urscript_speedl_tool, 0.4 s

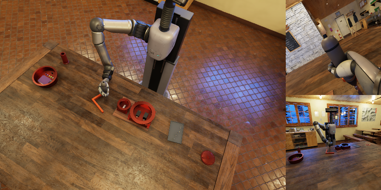R -130 1018 609, 49 20 -85, -86 -1 -50, 0, tips 13 38 102, 18 46 104, 4 40 103, -10 42 100. Base. Camera 1168, 9 85 52, 100 -10 0

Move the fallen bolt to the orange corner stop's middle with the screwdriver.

speedl(in_tool([0.020, 0.001, -0.003, 0.00, 0.00, 0.00]), a=5)
rq_move(255)
set_thumb([0.000, 0.000, 0.000])
set_index([0.000, 0.000, 0.000])
set_middle([0.000, 0.000, 0.000])
set_ring([0.000, 0.004, 0.002])
set_base([0.000, 0.000, 0.000])
